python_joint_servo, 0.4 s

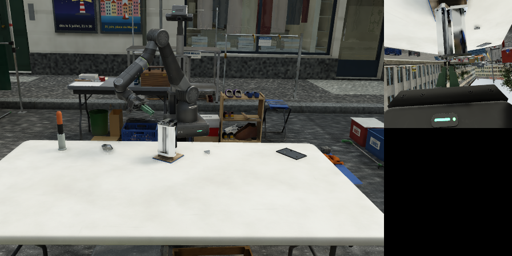R joints 62 40 85 61 88 52, 404 -291 1004, 66 64 -40, -70 71 -1, 6. Torso joints 445. Base. Camera 2240 -551 1518, -92 25 -31, 25 97 2
arm.servo_j([1.077, 0.695, 1.479, 1.071, 1.544, 0.901])
arm.gripper.move(0.006)
torso.move(0.445)
base.move(0.000, 0.000, 0.000)

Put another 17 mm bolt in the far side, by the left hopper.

arm.servo_j([1.077, 0.791, 1.498, 1.262, 1.668, 0.802])
arm.gripper.move(0.000)
